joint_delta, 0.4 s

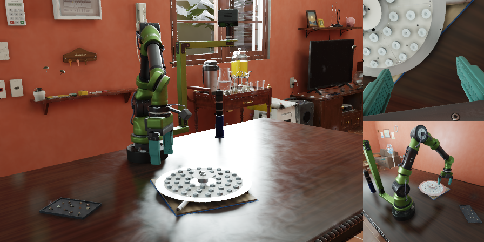R joints 17 20 -10 104 -13 66 99, 366 -177 891, 1 0 -100, 55 -83 1, 94. Camera 1256 -786 1228, -77 60 -21, 62 79 -3

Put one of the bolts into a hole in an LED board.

R638541518423481546265501
